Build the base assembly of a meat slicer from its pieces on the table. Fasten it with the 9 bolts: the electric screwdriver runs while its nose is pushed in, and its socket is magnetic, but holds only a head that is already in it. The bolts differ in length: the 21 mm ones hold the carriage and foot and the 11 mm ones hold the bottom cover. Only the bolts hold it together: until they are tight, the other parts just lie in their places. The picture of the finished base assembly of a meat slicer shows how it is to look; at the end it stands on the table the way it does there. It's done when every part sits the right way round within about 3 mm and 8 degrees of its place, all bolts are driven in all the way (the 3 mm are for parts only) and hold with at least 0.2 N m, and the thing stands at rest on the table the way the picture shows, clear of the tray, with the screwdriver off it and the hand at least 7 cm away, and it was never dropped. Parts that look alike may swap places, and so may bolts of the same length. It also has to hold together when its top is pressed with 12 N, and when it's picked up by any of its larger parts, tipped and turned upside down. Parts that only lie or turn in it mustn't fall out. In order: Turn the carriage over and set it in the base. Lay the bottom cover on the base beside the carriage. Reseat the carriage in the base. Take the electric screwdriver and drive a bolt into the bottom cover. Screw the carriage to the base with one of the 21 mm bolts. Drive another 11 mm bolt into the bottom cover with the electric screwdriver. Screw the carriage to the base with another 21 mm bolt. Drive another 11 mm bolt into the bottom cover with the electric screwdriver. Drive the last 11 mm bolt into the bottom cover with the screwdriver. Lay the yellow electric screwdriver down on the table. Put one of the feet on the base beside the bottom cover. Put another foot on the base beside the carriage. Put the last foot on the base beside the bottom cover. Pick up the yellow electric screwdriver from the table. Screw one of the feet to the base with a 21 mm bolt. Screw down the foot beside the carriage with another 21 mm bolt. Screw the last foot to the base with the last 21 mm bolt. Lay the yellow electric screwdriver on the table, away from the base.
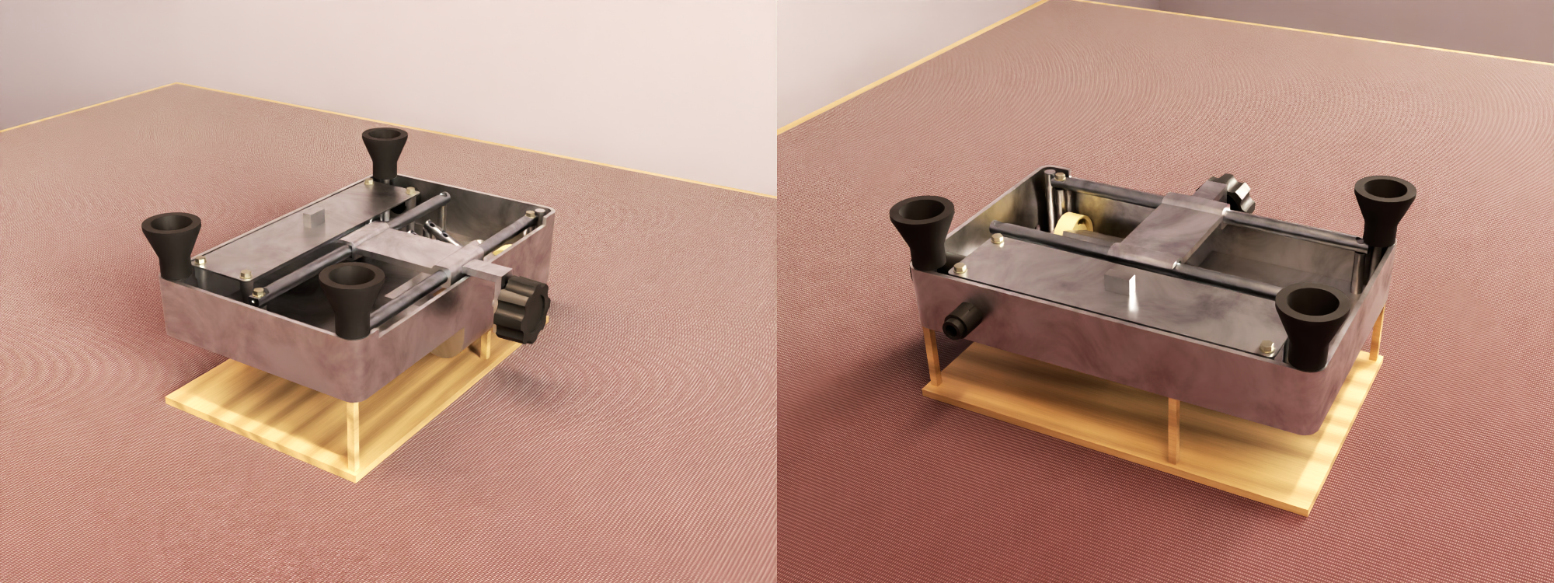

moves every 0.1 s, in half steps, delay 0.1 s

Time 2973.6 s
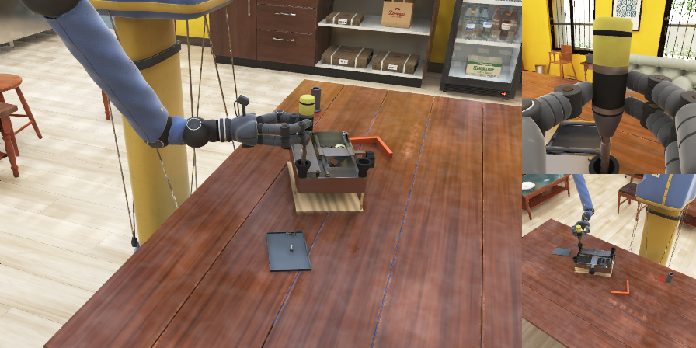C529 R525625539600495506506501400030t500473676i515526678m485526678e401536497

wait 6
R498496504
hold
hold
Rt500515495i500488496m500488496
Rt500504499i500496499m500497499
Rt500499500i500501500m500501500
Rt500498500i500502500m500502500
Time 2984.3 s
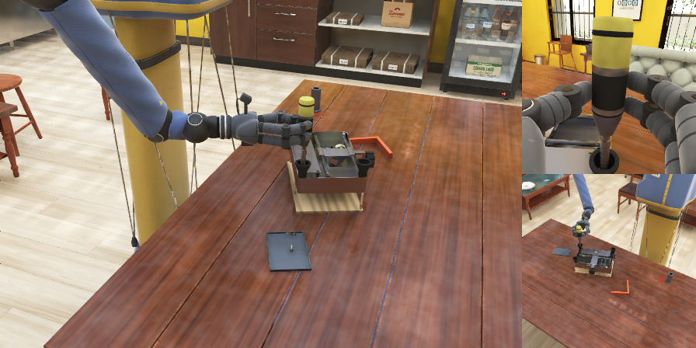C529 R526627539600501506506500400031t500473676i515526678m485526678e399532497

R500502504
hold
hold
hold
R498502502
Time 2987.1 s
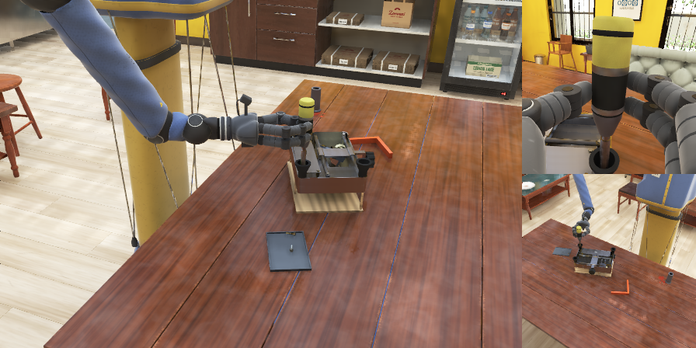C529 R526627539600501506506500400030t500473676i515526678m485526678e400533497

hold
hold
hold
hold
hold
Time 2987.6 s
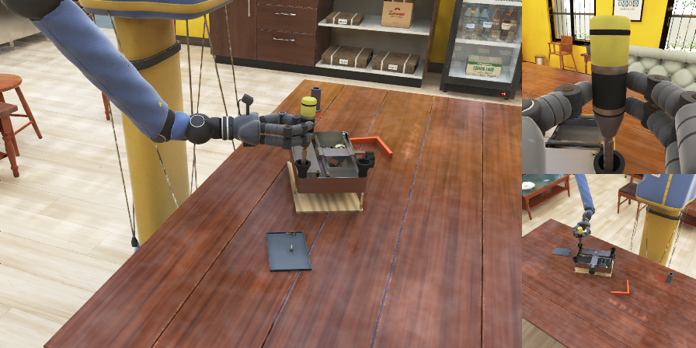C529 R527628541600500506506500400031t500473676i515526678m485527678e391538500

hold
hold
R494498498
R498494502
R500492502
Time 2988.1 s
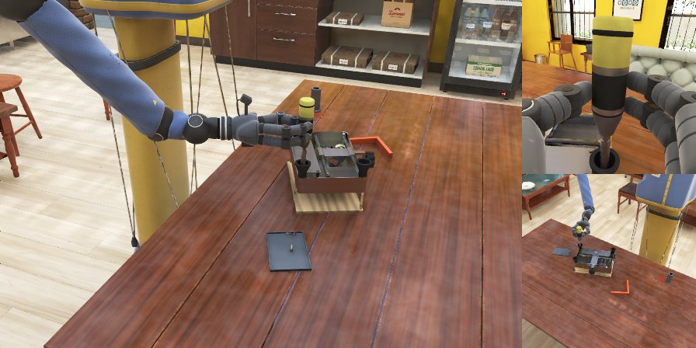C529 R526627539600501506506500400030t500473676i515526678m485526678e383539503

hold
Rt500511497i500491498m500492498
Rt500501500i500499500m500500501
Rt500499500i500501500m500502500
Rt500498500i500503500m500503500
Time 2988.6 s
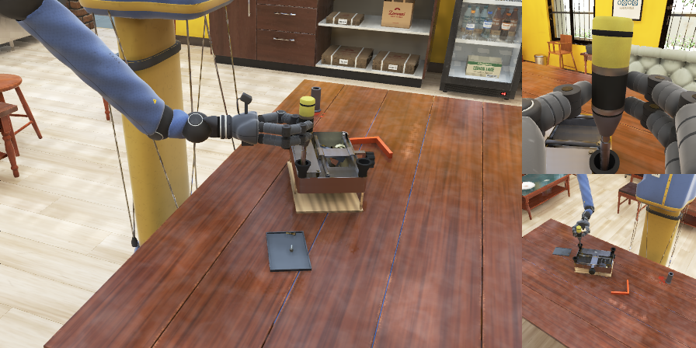C529 R526627539600501506506500400033t500471677i515527678m485527678e383538503

Rt500497499i500503499m500503499
Ri500503500
Ri500502500
Rt500499500i500502500m500501500
hold
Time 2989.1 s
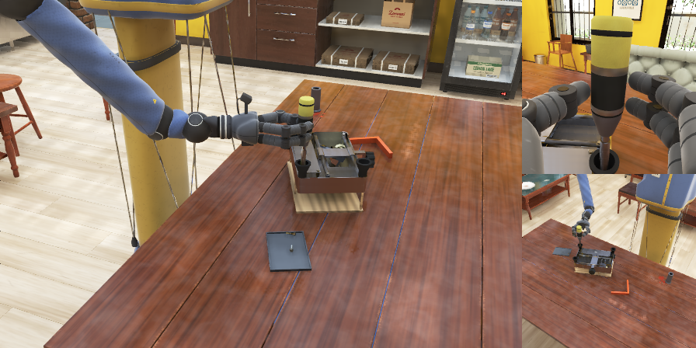C529 R526627539600501506506500400039t500468676i515530678m485530677e383538503

hold
Rt500499501
hold
Rm500501500
hold
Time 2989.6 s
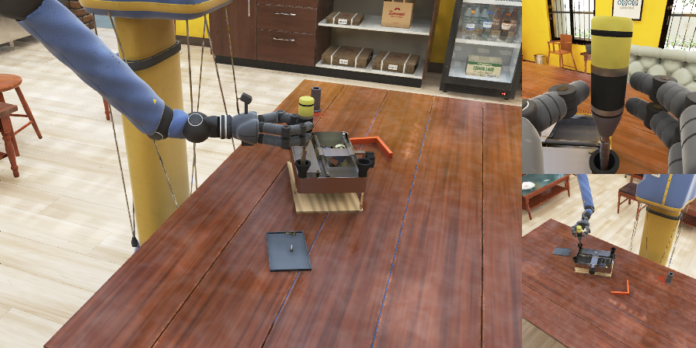C529 R526627539600501506506500400041t500467677i515531678m485530678e383538503

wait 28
R498496506
hold
hold
hold
hold
hold
hold
hold
hold
hold
hold
Rt500502500i500499500
Rt500506500i500495500m500496501
hold
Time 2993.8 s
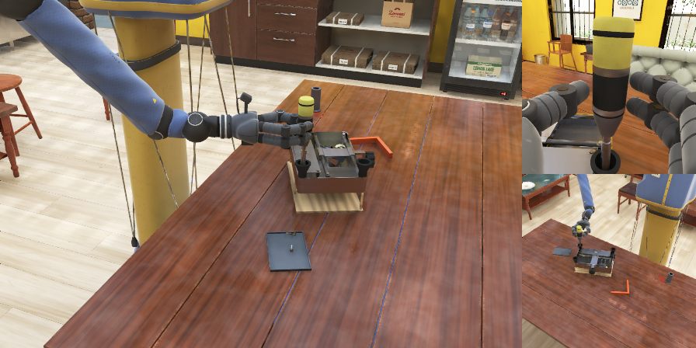C529 R526626540600501506506500400041t500468677i515531678m485531678e383538503

Rt500506500i500495500m500496500
Rt500501500i500501500m500494500
Rt500506498i500496499m500496499
Rt500514495i500490497m500490497
Rt500522492i500484495m500484495
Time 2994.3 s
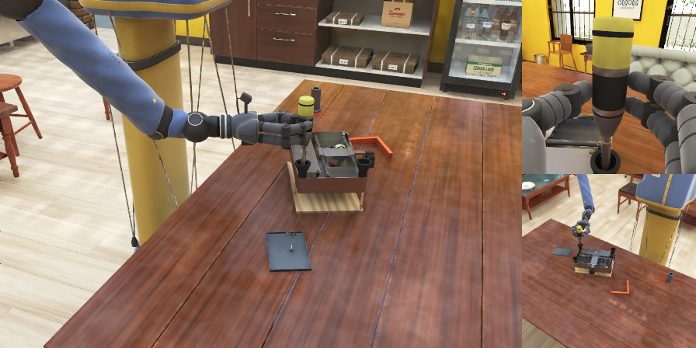C529 R526626540600501506506500400033t500472677i515528678m485528679e383538503

Rt500522492i500483495m500483494
Rm500482494
Rt500521492i500483495
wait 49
R498490504
R500478506
R502460506
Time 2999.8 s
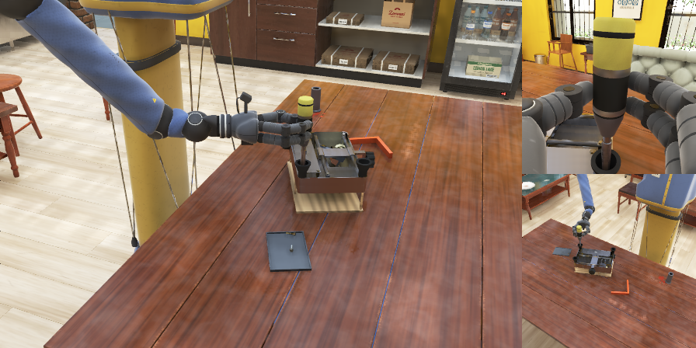C529 R526626540600501506506500400031t500474676i515527678m485527678e382538503

R500446504
R500446498496496500500
R500454490488490498500
R502468484480484496500
R502482478474478496500
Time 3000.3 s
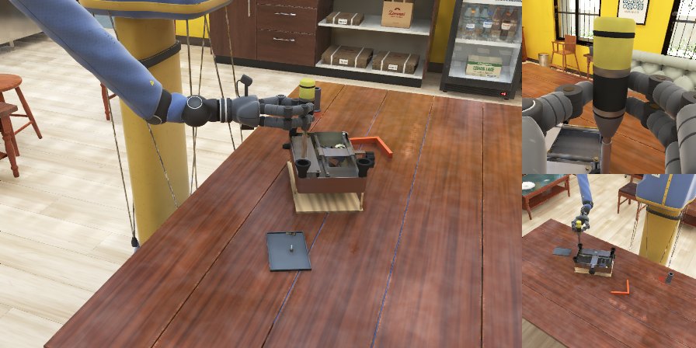C529 R526614539599501510511494401031t500474676i515527678m485527678e382527500

R502490476472476496500
R502492476472476496500
R504492478472476496500
R504490478470476496500
R504492476470476496500
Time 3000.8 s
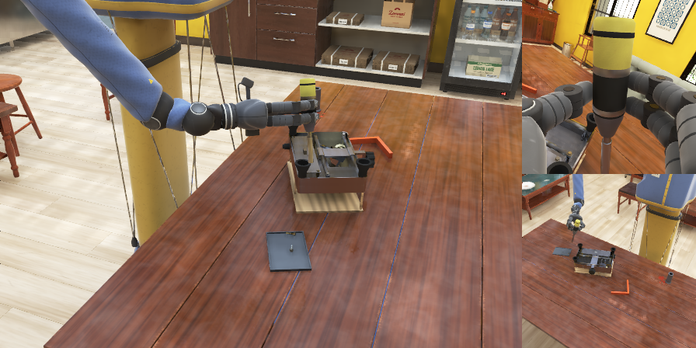C529 R527613532595503531531469410031t500474676i515527678m485527678e382519499

R504492478472478496500
R504492480472478496500
R504490480470476496500
R504490478470476494500
R504492480472478492500
